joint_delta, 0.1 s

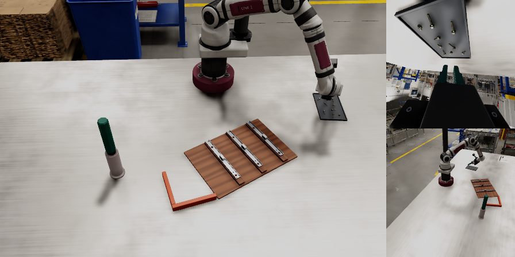R joints -47 58 89 38 75 9, 144 427 813, -67 41 -62, -47 -88 -9, 15. Camera 1082 -115 1591, -70 2 -72, 3 100 0

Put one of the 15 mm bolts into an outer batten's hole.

R517529509561491523500
